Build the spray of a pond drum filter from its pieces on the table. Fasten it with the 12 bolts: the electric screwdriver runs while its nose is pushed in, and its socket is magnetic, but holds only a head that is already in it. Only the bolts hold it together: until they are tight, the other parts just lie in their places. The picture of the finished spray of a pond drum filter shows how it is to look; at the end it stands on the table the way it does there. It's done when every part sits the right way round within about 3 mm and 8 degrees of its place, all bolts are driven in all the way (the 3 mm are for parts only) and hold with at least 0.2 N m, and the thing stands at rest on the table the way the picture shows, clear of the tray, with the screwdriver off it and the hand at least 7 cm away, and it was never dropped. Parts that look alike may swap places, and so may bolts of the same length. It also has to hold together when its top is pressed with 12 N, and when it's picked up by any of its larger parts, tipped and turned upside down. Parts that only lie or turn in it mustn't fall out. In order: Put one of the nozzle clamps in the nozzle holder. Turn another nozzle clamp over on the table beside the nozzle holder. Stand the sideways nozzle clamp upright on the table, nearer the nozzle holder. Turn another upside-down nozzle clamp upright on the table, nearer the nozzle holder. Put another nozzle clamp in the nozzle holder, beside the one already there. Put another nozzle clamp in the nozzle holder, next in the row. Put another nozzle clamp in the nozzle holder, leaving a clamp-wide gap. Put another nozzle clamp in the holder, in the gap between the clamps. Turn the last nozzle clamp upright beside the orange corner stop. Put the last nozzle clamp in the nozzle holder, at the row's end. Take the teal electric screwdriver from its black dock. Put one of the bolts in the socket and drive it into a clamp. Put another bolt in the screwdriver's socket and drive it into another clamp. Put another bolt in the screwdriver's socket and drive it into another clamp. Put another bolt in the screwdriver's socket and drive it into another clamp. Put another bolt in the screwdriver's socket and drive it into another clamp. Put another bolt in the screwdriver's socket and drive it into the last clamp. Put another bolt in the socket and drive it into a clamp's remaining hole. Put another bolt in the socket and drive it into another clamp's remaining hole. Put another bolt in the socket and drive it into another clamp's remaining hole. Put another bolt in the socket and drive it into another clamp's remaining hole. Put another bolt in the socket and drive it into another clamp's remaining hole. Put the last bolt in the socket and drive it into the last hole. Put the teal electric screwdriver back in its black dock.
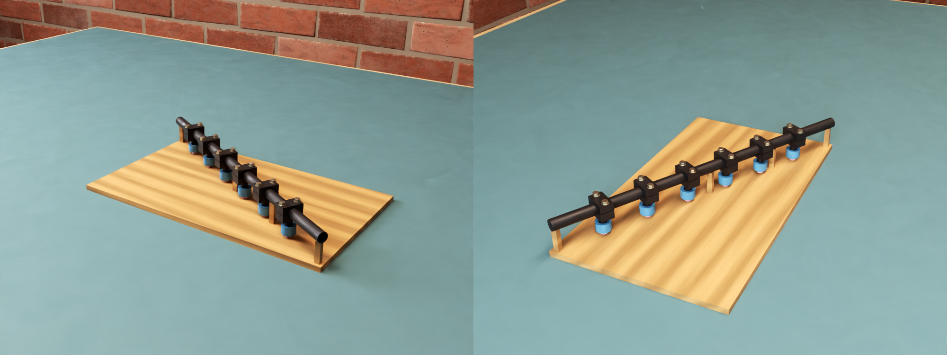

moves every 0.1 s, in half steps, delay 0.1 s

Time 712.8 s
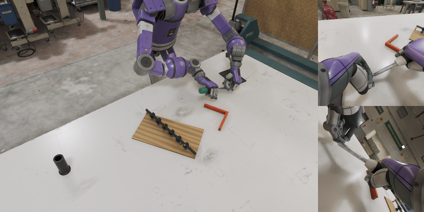C544 R574699474507581442569455444000t535563603i520537569m505536568r490533562e483655494 L599701502446584491447475581000t517458606i519448607m507456566r490458559e624667601

Rm501507490
L502500501r500500501
L506502506m500500501
Rm500507490 L509504510
L512506511
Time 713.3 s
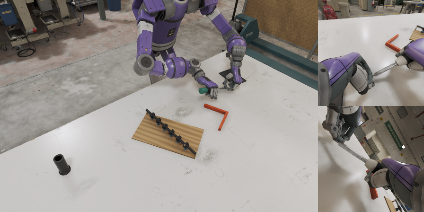C544 R574699474506581442569455444000t535563603i520537569m506536568r491533562e483655494 L600701503446584491447475581000t517458606i519448607m507456567r490458560e624667602

L509504508
L506502505
hold
hold
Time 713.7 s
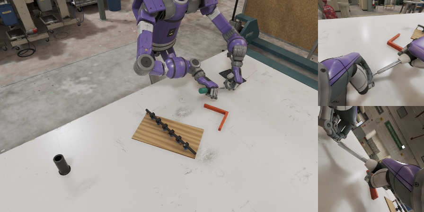C544 R574699474507582443569455444000t535563603i520537569m506536568r491533562e483655494 L602702504446584491447475581000t517458606i519448607m507456568r490458560e625666604

Ri502509489
Lr500501500
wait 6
Ri501509488m499507490
hold
hold
Rr500510491
hold
hold
Rm500507490
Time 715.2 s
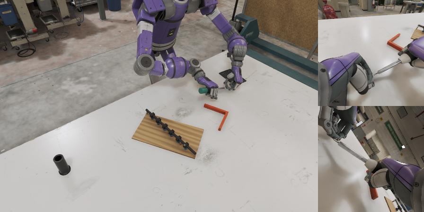C544 R574699474507582443569455444000t535563603i520537569m505536568r491533562e483655494 L602702504446584491447475581000t517458606i519448607m507456568r490459560e625666604

hold
hold
hold
Rr499510492
hold
Rm501507489
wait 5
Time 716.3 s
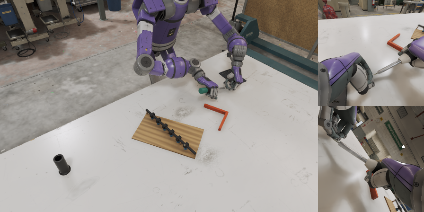C544 R574699474507582443569455444000t535563603i520537569m506536568r491533562e483655494 L602702504446584491447475581000t517458606i519448607m507456568r490459560e625666604

hold
Rm500507489
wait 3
R498498501 Lt500498499
R495496497m499507489 L502496501t500501499i500499500m500500502r500500502
R486490490501500502500 L508488506t500506500i499494500m500499503r500501504
R476480478498502507500 L517480514501498496500t500508501i499492501m499499504r500501505
R469470466497504511500r498510491 L522474525503496489500t500506500m500500502
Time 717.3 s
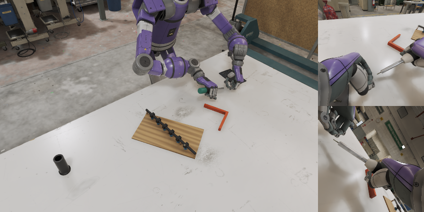C544 R572698473506582442570455444000t535563603i520537569m505536568r491533562e481654494 L603700505446584490447475581000t517462606i519444607m507455570r490460563e625666604

R461458453495508518500 L530466537505492484500m500500502r500500502
R454450447492512523500e485458479 L536462548506490479500t500501500i500499500
R453444441489514526500 L538464557508488472500m500500502
R450442440490514528500m500507490 L540472563510486470500m500501501
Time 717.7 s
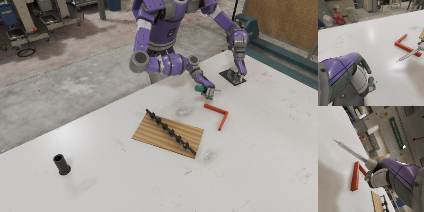C544 R563689462490578438572462441000t535563603i520537569m505536568r490533562e477648491 L610693514459591490439481577004t517466606i518439608m506455572r490460566e629662609

R450442440492514528500r500510492e490456482 L540486563510486470500m500501501
R452442437490514528500 L538502564510488470500m500501501
R453442437490514530500m501507489 L538518564510488470500
R452444439490514530500 L538528562508488470500
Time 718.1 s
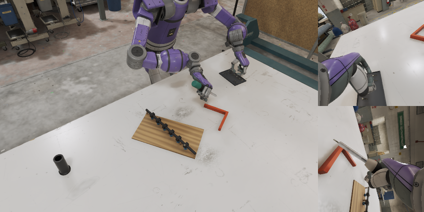C544 R551677449469569435572473437000t535563603i520537569m505536568r491533562e475639487 L620691527481598493428491569003t517466607i518439608m507456574r490460566e633656618

R452446437490514528500e495462489 L533532555507488475500
R451452436490514528500 L527528546506490479500
R448458432490514530500 L518520532505492484500
R445466429489514531500 L513514521505496488500
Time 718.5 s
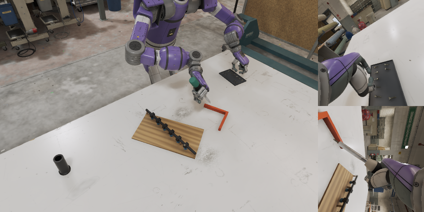C544 R540666435448555434570484431000t535563603i520537569m506536568r491533562e473632485 L627697538499600497422501563003t517466607i518439608m507457574r490460566e633654627

R445472429489516531500e499478496 L505506509503498495500
R445476429489516531500
R445476429489514531500i501509488m500507490
R444480427489514531500
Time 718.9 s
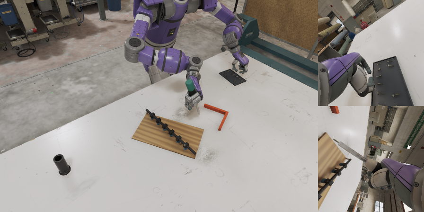C544 R527659420430535438565494424000t535563603i520537569m506536568r491533562e473627484 L628699540502600498421503562003t517466607i518439608m507457574r490460566e633654628

R444480427489514531500e511488496
R445482429489514531500
R452486437489512526500
R463498453492508521500
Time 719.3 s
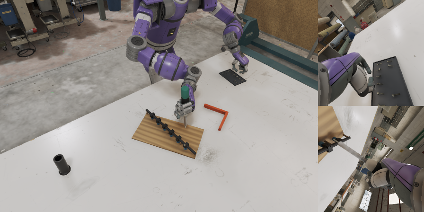C544 R515654405418512444556501417000t535564603i520537569m506536568r491533562e476625483 L628699540502600498421503562003t517466607i518439608m507457574r490460566e632654628

R474508470496506514500
R487514485498502507500m499507490
R496514495
R499510498r499510492
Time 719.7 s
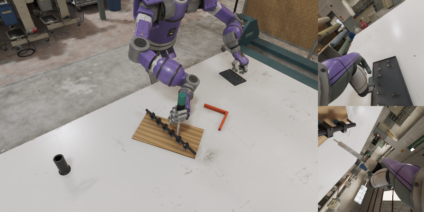C544 R510655400415502447553504415000t535564603i520537569m505536568r491533562e478627483 L628699540502600498421503562003t517466607i518439608m507457574r490460566e632654628

hold
Rm500507490
hold
hold
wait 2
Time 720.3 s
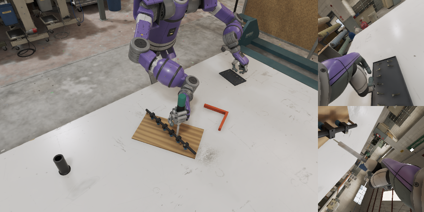C544 R510657399415502447553504415000t535564603i520537569m505536568r491533562e479628483 L628699540502600498421503562003t517466607i518439608m507457574r490460566e632654628

hold
hold
hold
Rm501507490
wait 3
Rm500507490
Ri501508487
hold
Rr498510492
hold
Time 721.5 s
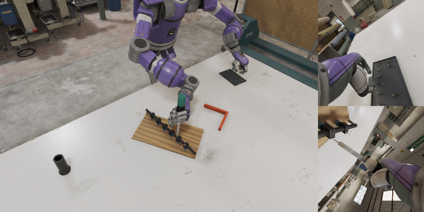C544 R510657399415502447553504415000t535563603i520537568m506536568r491533562e479628483 L628699540502600498421503562003t517466607i518439608m507457574r490460566e632654628

hold
Ri501509488
Rr499510492
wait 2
R501500496r500510492
R501500491
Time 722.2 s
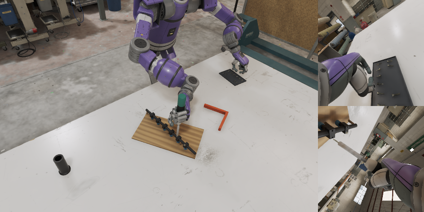C544 R510657399415502447553504415000t535563603i520537568m506536568r490533562e479628483 L628699540502600498421503562003t517466607i518439608m507457574r490460566e632654628

R501502491m499507490
R501508496
R500510500
R501508502m500507490
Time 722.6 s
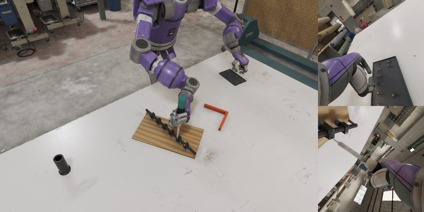C544 R510658398415502447553504415000t535563603i520537568m505536568r491533562e480628483 L628699540502600498421503562003t517466607i518439608m507457574r490460566e632654628

R501504502
R500504500
R500502500
hold
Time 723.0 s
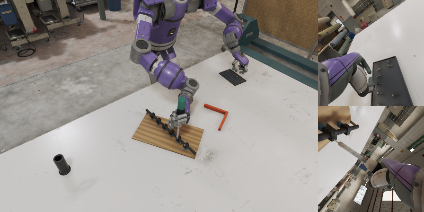C544 R510659398415502447553504415000t535563603i520537568m505536568r491533562e480629483 L628699540502600498421503562003t517466607i518439608m507457574r490460566e632654628

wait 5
Ri502509489m501507490
hold
hold
hold
Rm500507490
R501502502r498510492
R501504502
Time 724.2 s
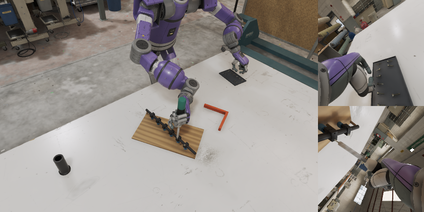C544 R510659398415502447553504415000t535563603i520537569m506536568r491533562e480629483 L628699540502600498421503562003t517466607i518439608m507457574r490460566e632654628

R499504502
R499504502i501509488
R499504502
R498504501
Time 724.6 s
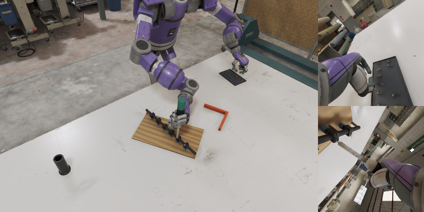C544 R510661398415502447553504415000t535563603i520537569m506536568r490533562e480630484 L628699540502600498421503562003t517466607i518439608m507457574r490460566e632654628

Rr499510492
R500500500m500507490
R501500498499500498500
R503500497r500510492
hold
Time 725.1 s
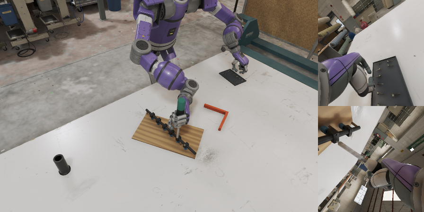C544 R510661398415503447553503415000t535563603i520537569m506536568r490533562e480630484 L628699540502600498421503562003t517466607i518439608m507457574r490460566e632654628

R502500499
R501500498
Rm499507490
hold
